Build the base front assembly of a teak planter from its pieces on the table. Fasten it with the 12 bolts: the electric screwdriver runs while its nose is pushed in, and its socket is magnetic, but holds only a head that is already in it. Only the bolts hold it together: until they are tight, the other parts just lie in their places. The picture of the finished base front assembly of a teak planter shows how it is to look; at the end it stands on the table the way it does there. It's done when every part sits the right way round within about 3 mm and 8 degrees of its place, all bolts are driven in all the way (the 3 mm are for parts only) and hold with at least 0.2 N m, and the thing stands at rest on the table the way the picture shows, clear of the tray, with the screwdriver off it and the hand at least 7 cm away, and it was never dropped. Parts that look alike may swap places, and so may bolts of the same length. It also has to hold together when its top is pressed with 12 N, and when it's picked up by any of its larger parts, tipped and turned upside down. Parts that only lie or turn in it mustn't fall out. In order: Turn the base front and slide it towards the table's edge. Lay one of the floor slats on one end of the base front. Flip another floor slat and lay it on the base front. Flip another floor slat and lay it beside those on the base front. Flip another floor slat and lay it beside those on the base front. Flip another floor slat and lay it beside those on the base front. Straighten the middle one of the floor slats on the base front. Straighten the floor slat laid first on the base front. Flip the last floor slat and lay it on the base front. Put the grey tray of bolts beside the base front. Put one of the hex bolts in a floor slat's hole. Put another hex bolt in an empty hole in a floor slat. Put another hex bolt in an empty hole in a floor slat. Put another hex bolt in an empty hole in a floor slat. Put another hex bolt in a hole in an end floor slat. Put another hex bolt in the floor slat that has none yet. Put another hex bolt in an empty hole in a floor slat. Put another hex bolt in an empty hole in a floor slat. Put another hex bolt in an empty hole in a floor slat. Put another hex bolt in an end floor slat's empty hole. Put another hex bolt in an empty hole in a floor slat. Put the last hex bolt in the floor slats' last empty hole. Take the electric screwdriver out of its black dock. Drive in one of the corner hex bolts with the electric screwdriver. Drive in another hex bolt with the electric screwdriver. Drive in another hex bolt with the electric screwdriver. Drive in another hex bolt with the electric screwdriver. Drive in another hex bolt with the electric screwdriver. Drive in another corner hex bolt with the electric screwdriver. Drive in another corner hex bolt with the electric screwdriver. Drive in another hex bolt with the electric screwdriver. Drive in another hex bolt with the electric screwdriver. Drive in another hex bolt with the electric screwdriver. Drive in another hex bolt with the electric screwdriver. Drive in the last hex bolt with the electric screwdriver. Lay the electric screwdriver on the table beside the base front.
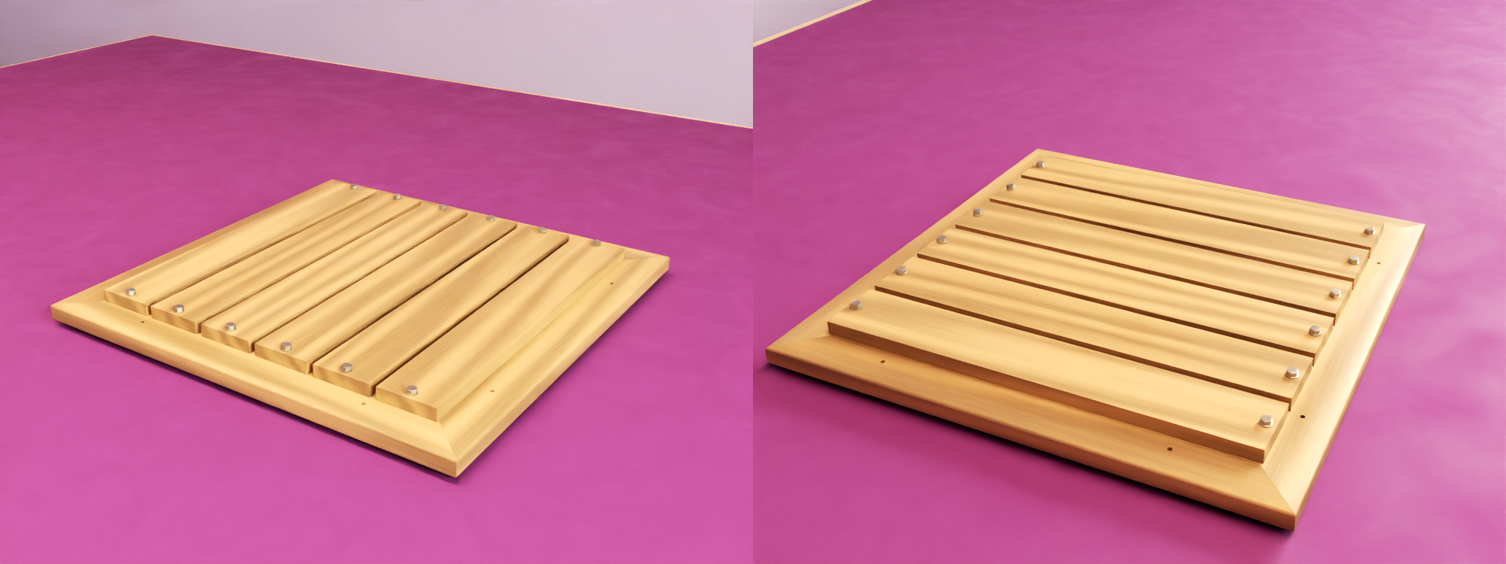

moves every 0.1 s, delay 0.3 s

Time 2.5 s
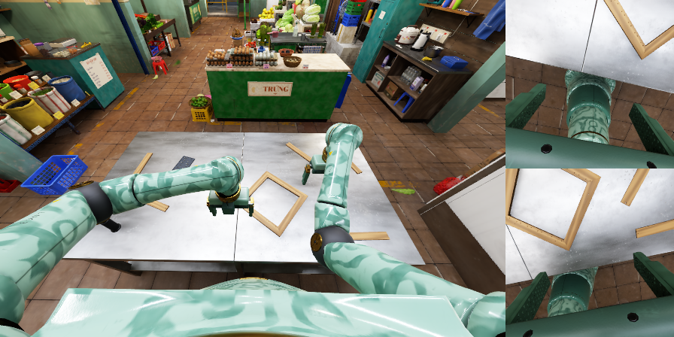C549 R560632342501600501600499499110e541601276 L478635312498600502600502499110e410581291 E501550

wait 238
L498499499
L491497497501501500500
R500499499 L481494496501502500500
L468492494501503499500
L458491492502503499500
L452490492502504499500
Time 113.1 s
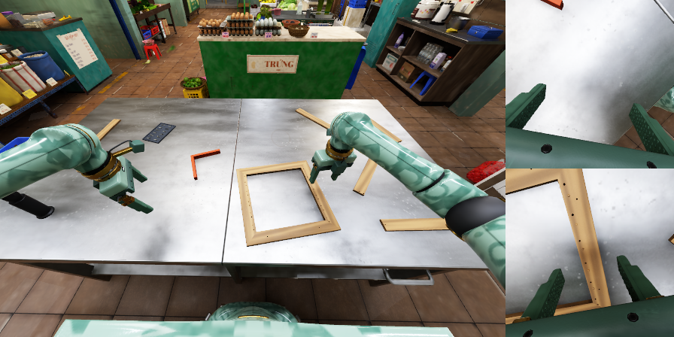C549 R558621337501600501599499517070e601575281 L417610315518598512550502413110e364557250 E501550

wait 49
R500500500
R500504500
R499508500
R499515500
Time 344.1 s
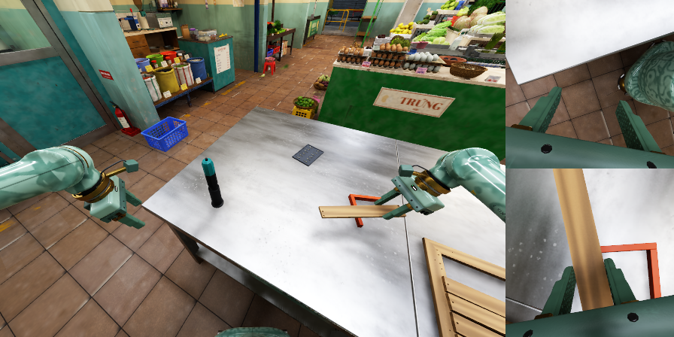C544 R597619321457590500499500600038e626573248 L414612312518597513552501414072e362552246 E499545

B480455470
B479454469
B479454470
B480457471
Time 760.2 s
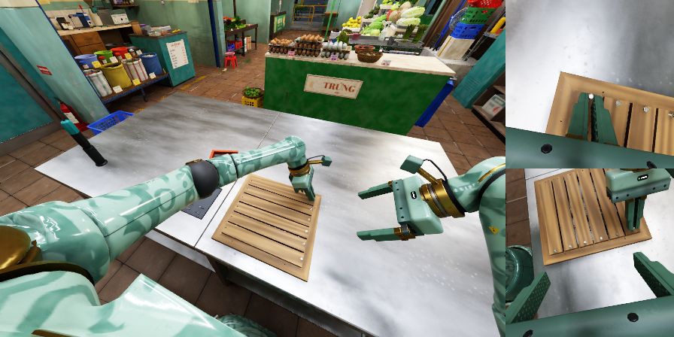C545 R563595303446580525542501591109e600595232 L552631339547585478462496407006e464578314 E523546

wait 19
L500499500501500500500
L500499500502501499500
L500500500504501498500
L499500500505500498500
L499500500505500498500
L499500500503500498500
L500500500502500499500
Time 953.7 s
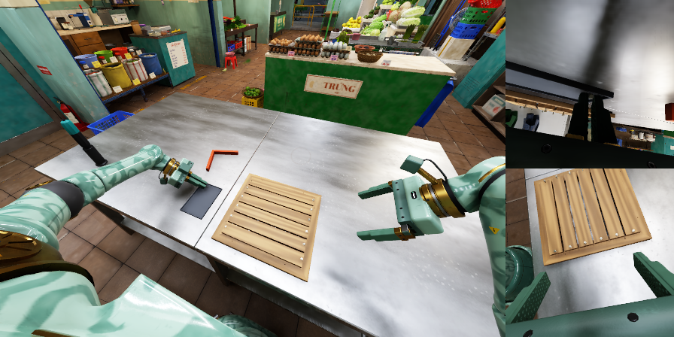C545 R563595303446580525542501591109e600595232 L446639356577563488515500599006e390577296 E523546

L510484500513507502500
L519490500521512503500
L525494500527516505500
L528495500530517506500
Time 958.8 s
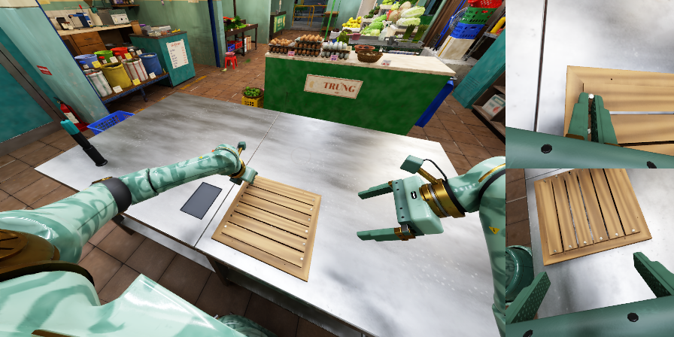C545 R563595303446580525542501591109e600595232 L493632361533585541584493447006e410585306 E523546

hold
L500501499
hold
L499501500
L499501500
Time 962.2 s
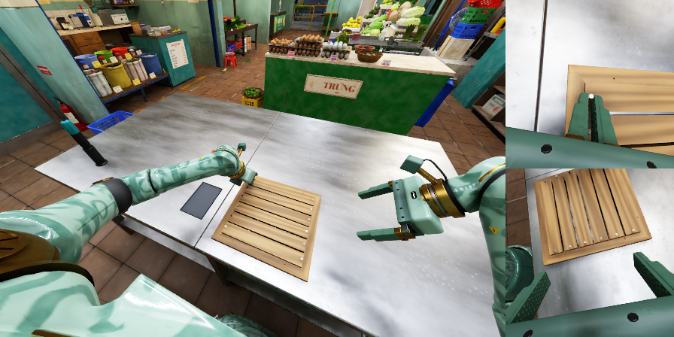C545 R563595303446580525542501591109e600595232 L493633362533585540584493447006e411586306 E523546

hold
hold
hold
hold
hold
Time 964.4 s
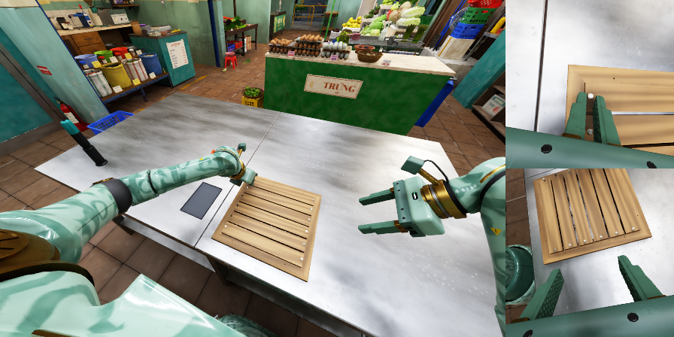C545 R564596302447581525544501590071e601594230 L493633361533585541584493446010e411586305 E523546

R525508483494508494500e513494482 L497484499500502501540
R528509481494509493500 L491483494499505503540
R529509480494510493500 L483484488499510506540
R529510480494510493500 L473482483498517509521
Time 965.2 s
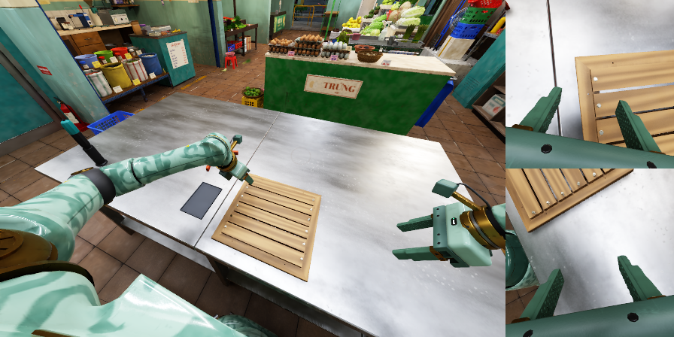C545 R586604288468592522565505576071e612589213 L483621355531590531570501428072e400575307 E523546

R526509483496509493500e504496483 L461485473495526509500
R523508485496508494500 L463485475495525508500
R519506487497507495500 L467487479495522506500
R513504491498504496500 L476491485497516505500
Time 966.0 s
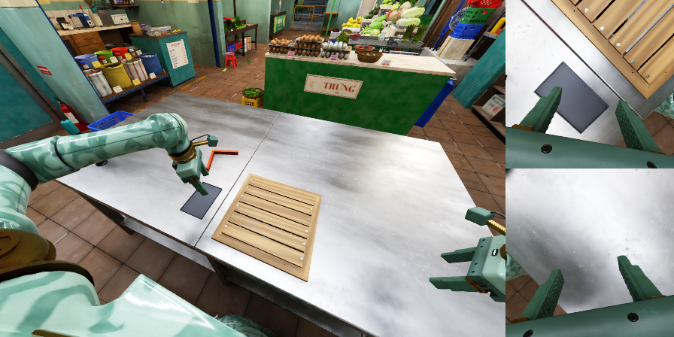C545 R604610276486597518580500560071e616586200 L456610337522597505514502401072e381557298 E523546

R500499499
L500500500
hold
hold
hold
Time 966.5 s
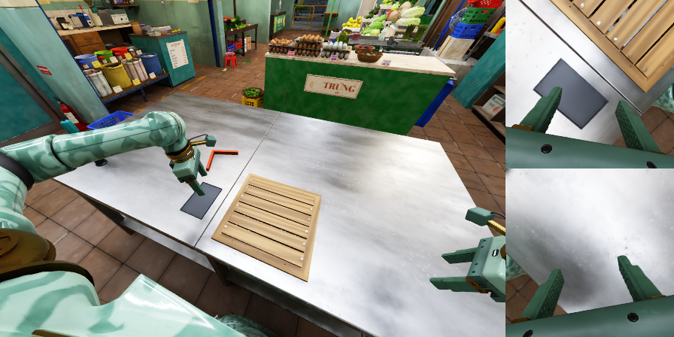C545 R605610276487598518580500560071e616585200 L456610337522597504513501401072e381557298 E523546

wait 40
B500502501
B501510506
B503522514
L497501501500500500500 B504533522
B504543528
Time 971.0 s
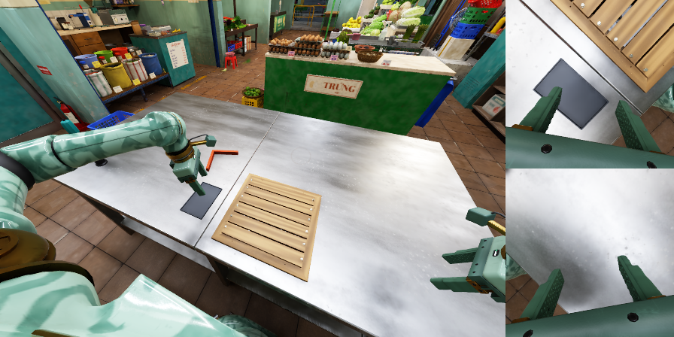C545 R604610276486597518580500560071e615585201 L456610337522597504513501401072e379557298 E523546

B505551533
B505557537
B505560539
B505560539
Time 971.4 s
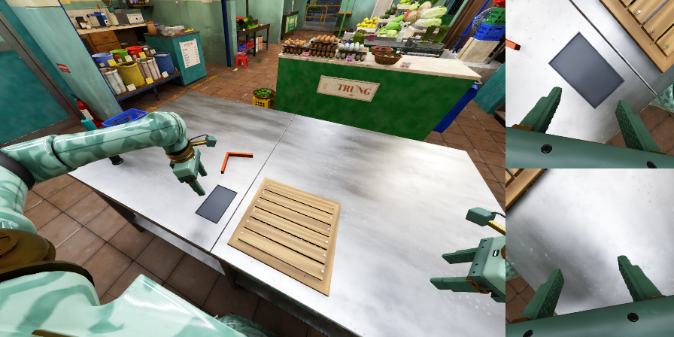C545 R604610276486597518580500560071e613585203 L456610337522598504513501401072e377557298 E523546

B505557537
B505552534
B505544529
B504535522
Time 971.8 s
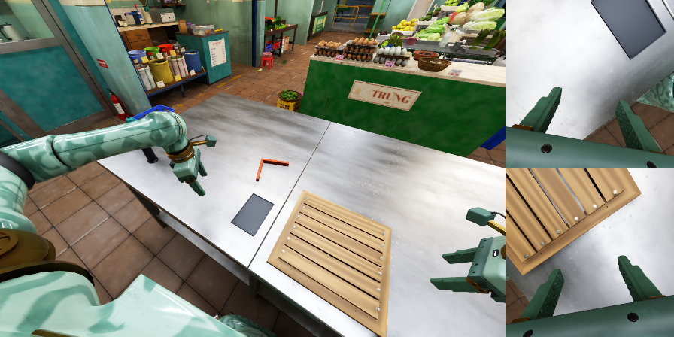C545 R605610276487598517580500560071e614585203 L456610337522598504513501401072e378557298 E523546

B502523515
B501511507
B503508506
R502501499 B507516511
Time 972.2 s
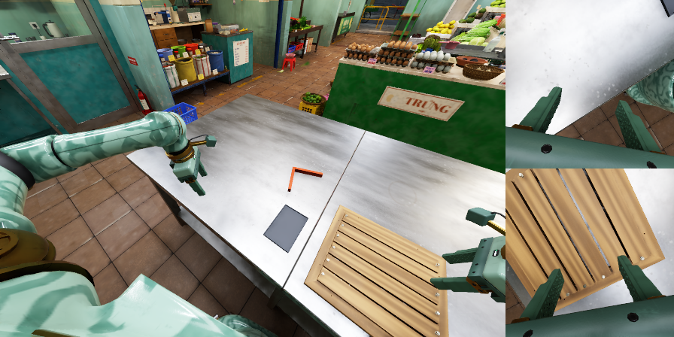C545 R605610276487598517580500560071e616585200 L456610337522597504513501401072e381557297 E523546

B511528519
B515540527
B518549534
B521555538
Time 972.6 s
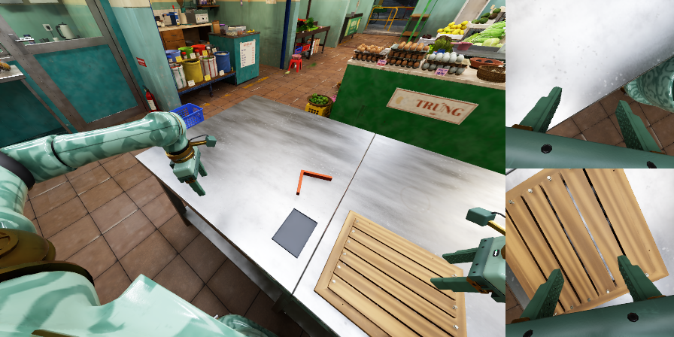C545 R604611276486597518580500560071e613586203 L455610337521598504513502401072e378557299 E523546

B522558540
B522559540
B520556539
B518549534
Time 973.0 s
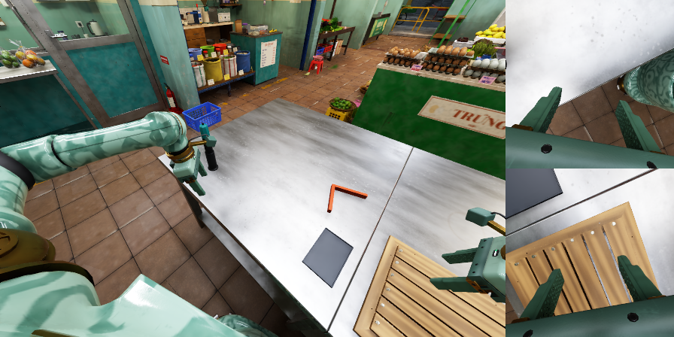C545 R604610276486597518580500560071e613586204 L456610337522598504513501401072e377557299 E523546

B516542528
B512531521
B507518512
hold
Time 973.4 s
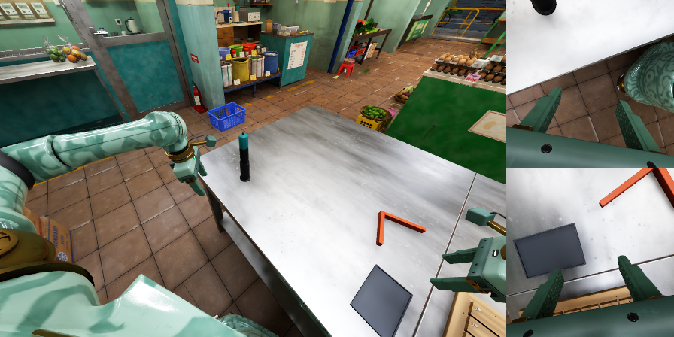C545 R605610276487598517580500560071e615585202 L456610337522597504513501401072e379557298 E523546

hold
hold
hold
hold
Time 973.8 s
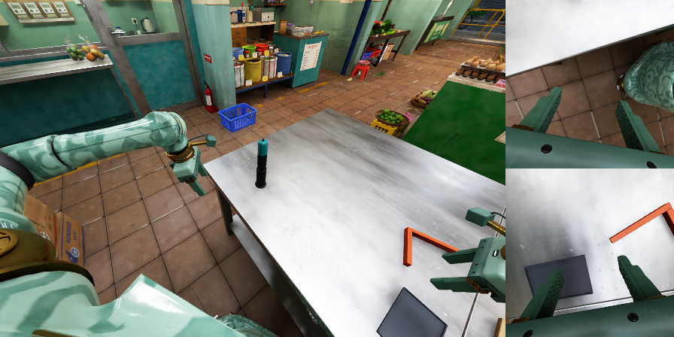C545 R605610276487598517580500560071e616585200 L456610337522597504513501401072e381557298 E523546

hold
hold
hold
hold
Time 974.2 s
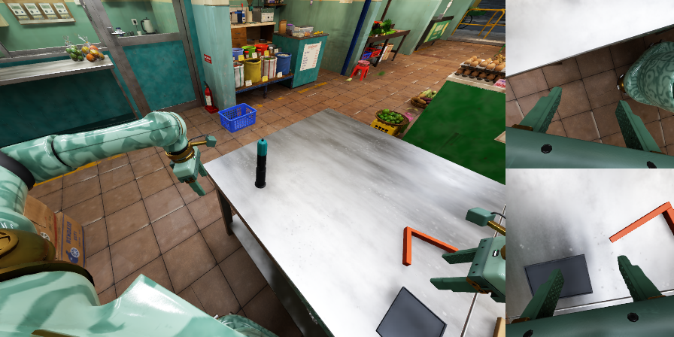C545 R605610276487598518580500560071e616586200 L456610337522598504513501401072e381557298 E523546

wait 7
R499499500500500500508
R494499504501500501500
R487498509503501501500
R476497518506502502500
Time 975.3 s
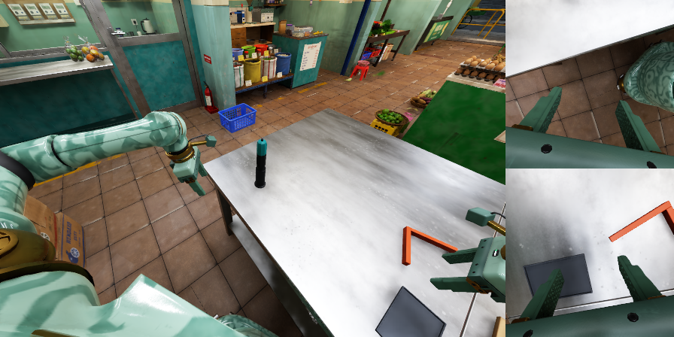C545 R605610276486598518580500560071e616585200 L456610337522598504513501401072e381557298 E523546

R468495526508503503500e487516522
R464493531508503504500
R462492531508503504500e483517528
R461492530509503504500
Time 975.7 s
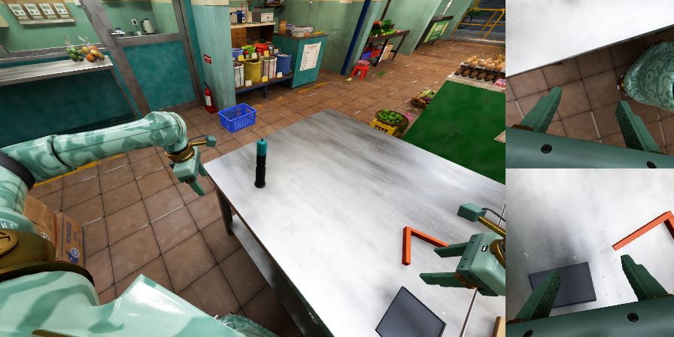C545 R597609281485596523581499559079e613589205 L456610337522598504513501401072e381557298 E523546

R460493530509503504500e476518527
R460493529509503505500
R459493529509504505500e470519525
R460493528509503504500
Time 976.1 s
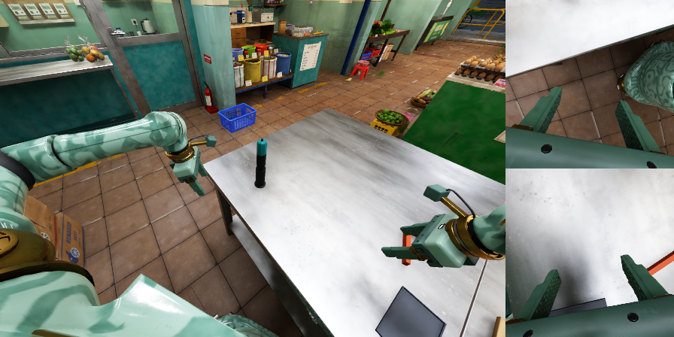C545 R581607294481592535584497555079e605596217 L456610337522598504513501401072e381557298 E523546

R461492528509503504500
R462492528509503505500e465514521
R462493528509503505500
R462493527509503504500
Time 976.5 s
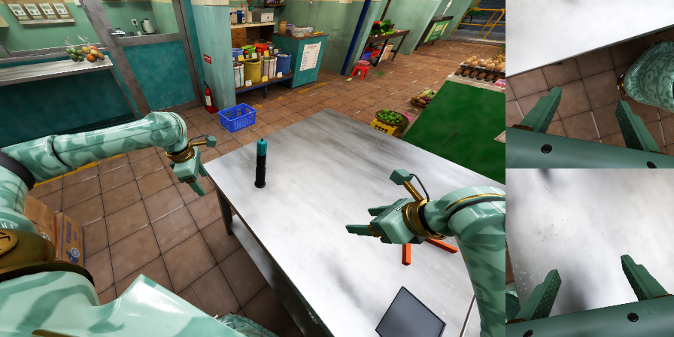C545 R564604306477585547586496550079e593602228 L456610337522598504513501401072e381557298 E523546

R460493527509503504500e464508516
R459493530509503505500
R459494532509503505500
R460494531509502505500
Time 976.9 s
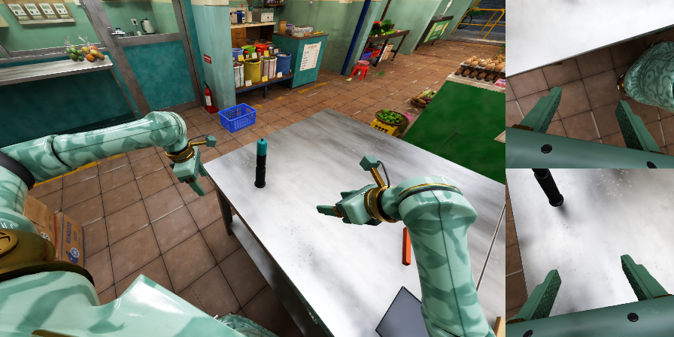C545 R548600318474577558589496546079e577607236 L456610337522598504513501401072e381557298 E523546

R462495528509502505500
R463494527509502505500
R463494528509503505500
R464494529509502505500
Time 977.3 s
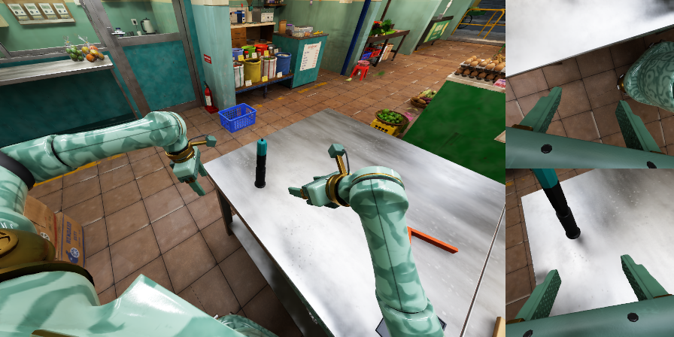C545 R530598331470567568591498542079e565607242 L456610337522598504513501401072e381557298 E523546

R467494527508502505500
R476495520506502504500
R486497511504501502500
R495499504
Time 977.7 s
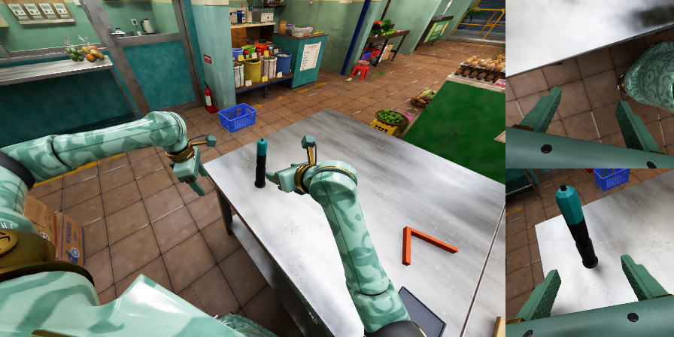C545 R514595343468557576592500539079e556605248 L456610337522598504513501401072e381557298 E523546

R499500501
hold
hold
hold
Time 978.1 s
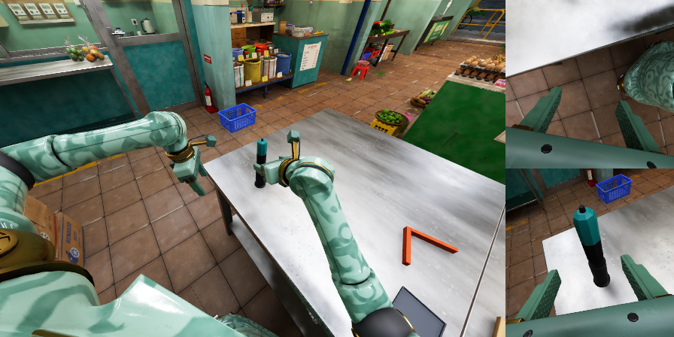C545 R509594347468552579593500538079e553604249 L456610337522598504513501401072e381557298 E523546

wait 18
R500499500500500500482
R499501502
R498503505
R497507512
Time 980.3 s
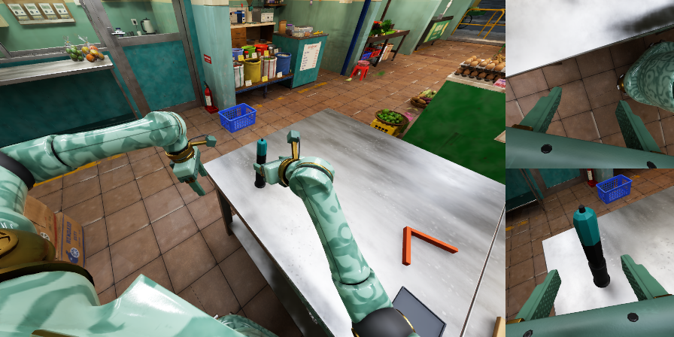C545 R509594347468552579593500538079e553604249 L456610337522598504513501401072e381557298 E523546

R496509519
R495511522
R494512521
R494511518
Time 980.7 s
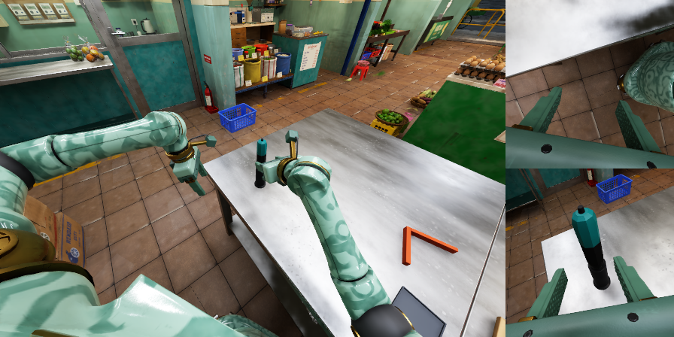C545 R508597351468552579593500537061e553602252 L456610337522598504513501401072e381557298 E523546

R494509516
R494508514
R495508512
R496506510e503492508
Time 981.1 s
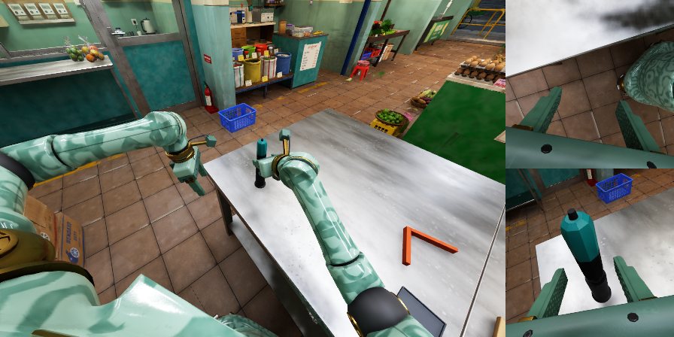C545 R505602360468552579593501538061e551598256 L456610337522598504513501401072e381557298 E523546

R498504506
Re506496504
R499500500500500501500
R500499500
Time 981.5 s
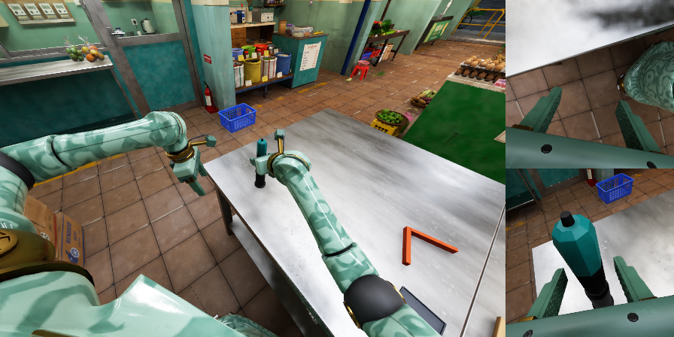C545 R503605365468552579593500538061e550595259 L456610337522598504513501401072e381557298 E523546

hold
hold
R500499499500500500460
R500499499500500500460
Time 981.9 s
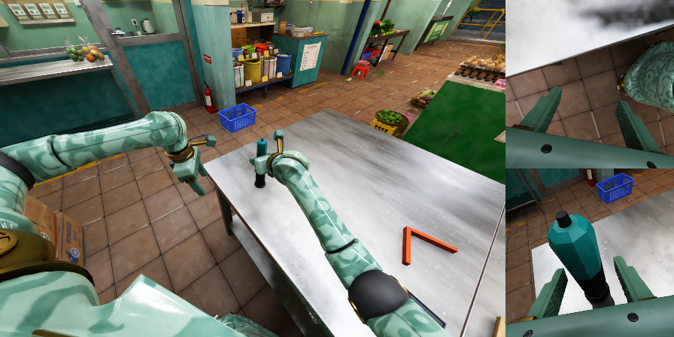C545 R503605366468552579593501537061e552594259 L456610337522598504513501401072e381557298 E523546

R500500500500500500460
R500500500500500500490
R500500500500500500490
R500500500500500500490
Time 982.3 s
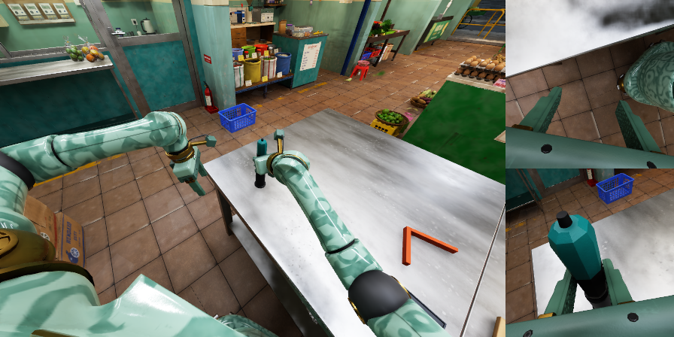C545 R503605366468552579593501537034e552594260 L456610337522598504513501401072e381557298 E523546

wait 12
R500497500
R500492500
R500482499
R499473498
R499469498
R499468499e506487511
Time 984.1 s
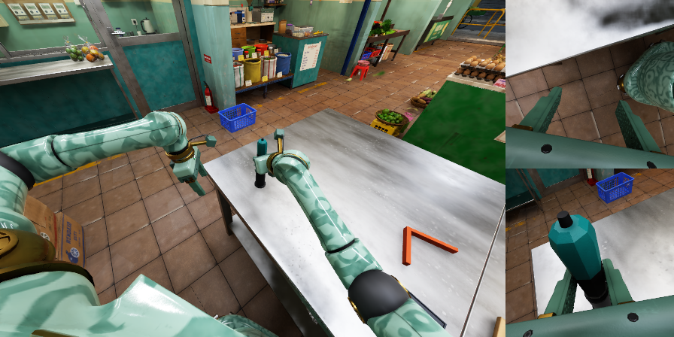C545 R503604365468553579593501537034e552594260 L456610337522598504513501401072e381557298 E523546

R500467499e510484513
R502465499
R501466498e504485511
R499469499e508483512
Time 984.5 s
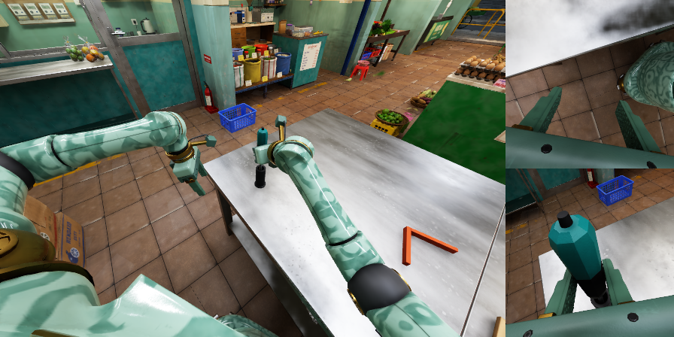C545 R503591365468552579593501537034e554589264 L456610337522598504513501401072e381557298 E523546

R499476499
R500485500
R500492500
R499496499
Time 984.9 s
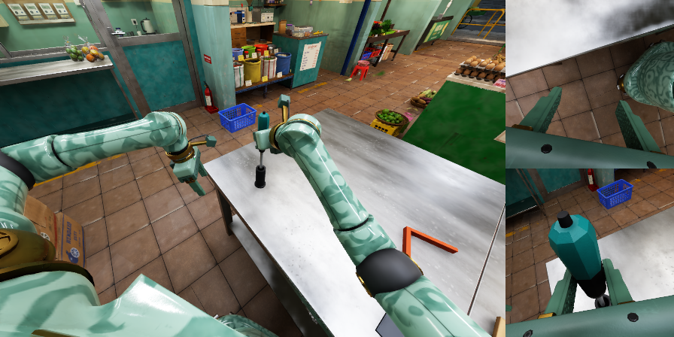C545 R503578365468552579593501537034e556583269 L456610337522598504513501401072e381557298 E523546

hold
hold
hold
hold
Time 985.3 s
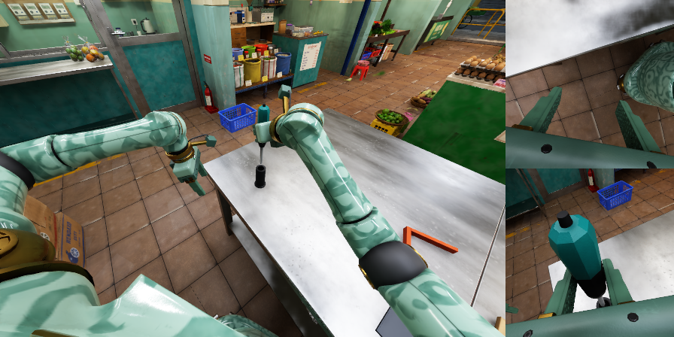C545 R503576365468552579593501537034e555582269 L456610337522598504513501401072e381557298 E523546

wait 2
R502499499500498500500
R506499498500495500500
R512499496501490500500
R519498494501484500500
R524498493500480500500
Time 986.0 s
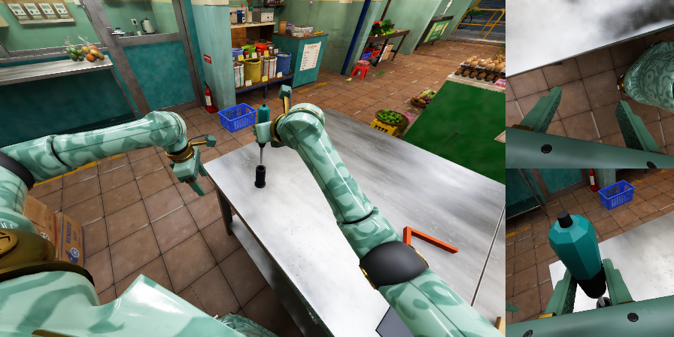C545 R504576365466553578592501539034e556582269 L456610337522598504513501401072e381557298 E523546

R526498492500478500500
R526499491500477500500
R526498492500476500500
R526498493500477501500
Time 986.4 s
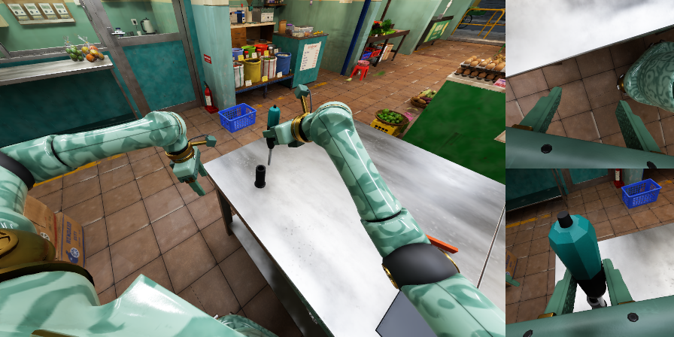C545 R513576363446552566577501563034e569580268 L456610337522598504513501401072e381557298 E523546

R525498493500479501500
R520498494500483500500
R514498495500488500500
R508498496500493500500
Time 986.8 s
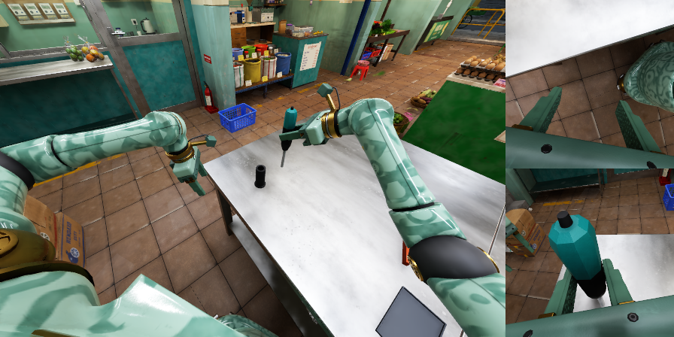C545 R523576360427552544552501585034e576574269 L456610337522598504513501401072e381557298 E523546

hold
hold
hold
hold
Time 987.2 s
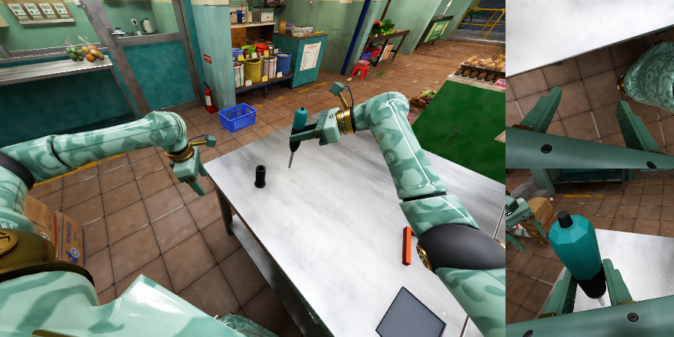C545 R527575359422552535542501591034e576571271 L456610337522598504513501401072e381557298 E523546

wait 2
B497494494
B491485485
B485475475
B480466466
B476460459
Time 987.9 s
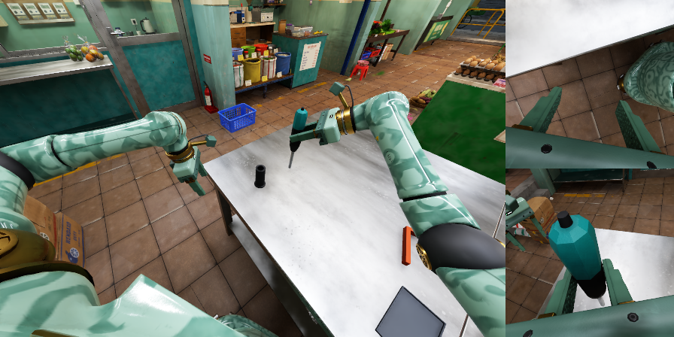C545 R527576359422552535542502591034e579571268 L456610337522597504513501401072e384556296 E523546

B474457456
B473456455
B474458457
B478463463
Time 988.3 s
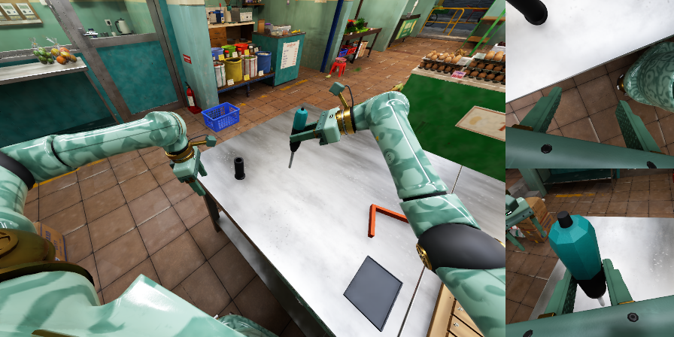C545 R527576359422552535542501591034e579571267 L456610337522598504513501401072e384557297 E523546

B483471471
B488480481
B495490491
B498492492
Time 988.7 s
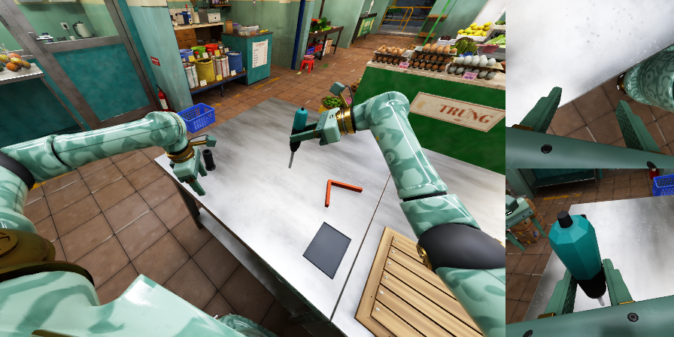C545 R527575359422552536542501591034e576571271 L456610337521598504513501401072e380557298 E523546

B496483484
B492471474
B490460464
B488453457
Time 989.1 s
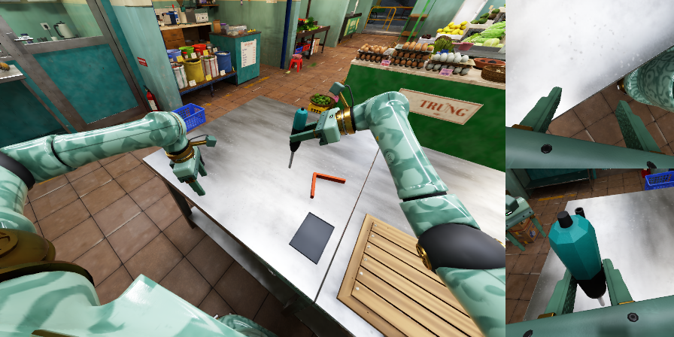C545 R527576359422552535542502591034e579571268 L456610337522597504513501401072e384556297 E523546

B486450455
B486449454
B487452456
B489459463
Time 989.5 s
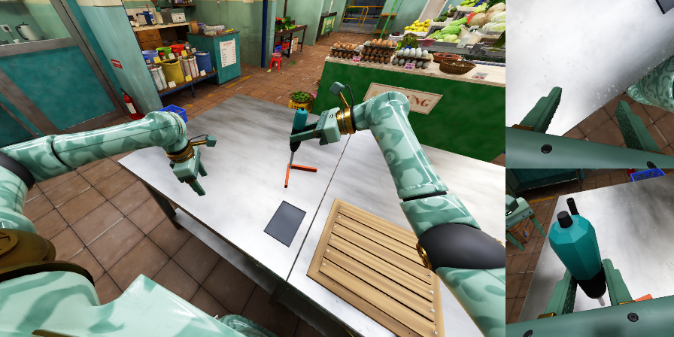C545 R527576359422552535542501591034e579571267 L456610337522598504513501401072e385557298 E523546

B492468471
B495480482
hold
hold
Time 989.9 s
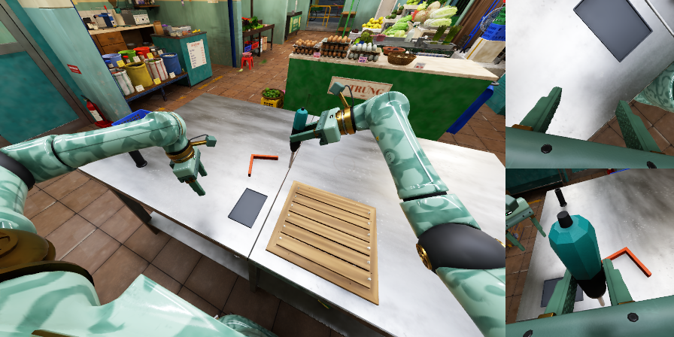C545 R527576359422552535542501591034e576571271 L455610337521598504513501401072e380557298 E523546

hold
hold
hold
hold
